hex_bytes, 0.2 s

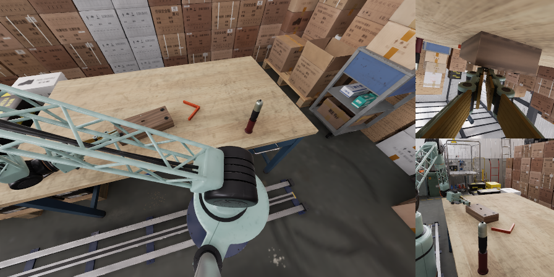R -492 586 430, 70 15 70, -71 8 70, 6. Base. Camera 668, 0 82 57, 100 0 0

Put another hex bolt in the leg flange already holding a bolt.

800800800800800800EFB800800800
